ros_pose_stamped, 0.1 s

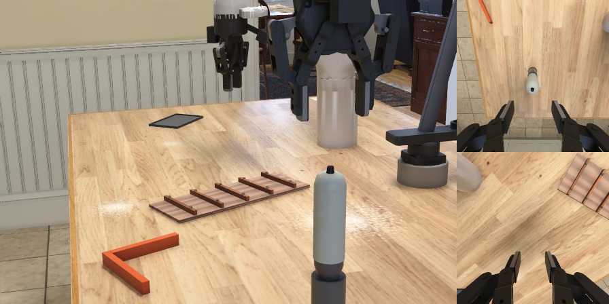R 329 -280 190, 0 0 -100, 64 77 0, 40. L 419 565 308, 0 0 -100, -100 -1 0, 60. Camera 678 1230 450, -21 -94 -27, -97 22 -3
right_pose: {position: {x: 0.3294, y: -0.2805, z: 0.1900}, orientation: {x: -0.342, y: -0.940, z: 0.000, w: 0.001}}
right_gripper: {position: 0.0400}
left_pose: {position: {x: 0.4185, y: 0.5655, z: 0.3083}, orientation: {x: 0.709, y: -0.705, z: 0.000, w: 0.001}}
left_gripper: {position: 0.0598}

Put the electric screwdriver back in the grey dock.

finished: true
